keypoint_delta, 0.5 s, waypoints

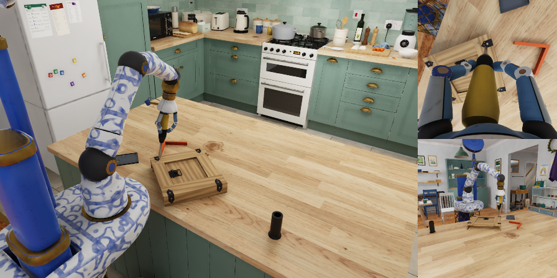R -208 663 1272, -18 98 -11, 47 19 86, 30, tips 0 -30 146, 18 8 145, -17 7 145. Base. Camera 868, 0 49 87, 100 0 0

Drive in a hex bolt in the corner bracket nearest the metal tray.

R497499504518505508479496490t500536480i476477480m525477478 B500500500
